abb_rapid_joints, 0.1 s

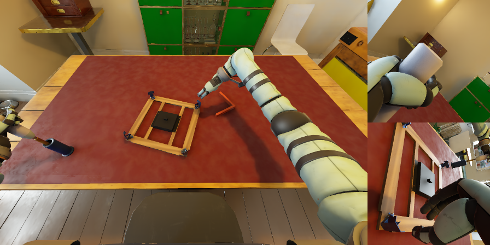R joints 68 30 -28 58 125 -108 -70, 610 -101 110, 29 25 -92, -59 81 3, 20, tips 12 23 104, 18 56 105, 3 56 105. L joints -29 44 36 125 37 -13 118, 406 499 237, 88 -48 1, -48 -88 0, 0, tips 29 -54 86, 16 -30 63, 5 -28 61. Torso joints 194. Base. Head 0 46. Camera 169 2 540, 55 0 -84, 0 -100 0
T_ROB_R: MoveAbsJ [68.3,30.1,-27.7,58.3,125.4,-108.2,-70.3], vmax, fine, tool0;
T_ROB_R: g_MoveTo 19.7;
T_ROB_R: Set_thumb [12.4,23.5,104.2];
T_ROB_R: Set_index [17.7,55.7,105.0];
T_ROB_R: Set_middle [3.5,55.9,105.2];
T_ROB_L: MoveAbsJ [-28.6,44.3,36.3,125.5,37.1,-13.0,117.9], vmax, fine, tool0;
T_ROB_L: g_MoveTo 0.0;
T_ROB_L: Set_thumb [29.2,-53.9,86.3];
T_ROB_L: Set_index [16.4,-29.6,62.7];
T_ROB_L: Set_middle [4.6,-27.7,61.0];
Set_torso [193.9];
Set_base [0.0,0.0,0.0];
Set_head [-0.1,46.0];

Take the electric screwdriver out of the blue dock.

T_ROB_R: MoveAbsJ [68.2,30.2,-27.7,58.4,125.4,-108.2,-70.3], vmax, fine, tool0;
T_ROB_R: Set_thumb [12.4,23.7,104.2];
T_ROB_R: Set_index [17.8,55.7,105.0];
T_ROB_L: MoveAbsJ [-29.5,47.6,41.2,128.6,41.3,-18.6,121.6], vmax, fine, tool0;
T_ROB_L: Set_thumb [27.2,-66.0,76.3];
T_ROB_L: Set_index [16.7,-36.9,40.9];
T_ROB_L: Set_middle [4.8,-36.0,41.3];
Set_base [0.1,-0.1,0.0];
Set_head [-0.3,45.9];
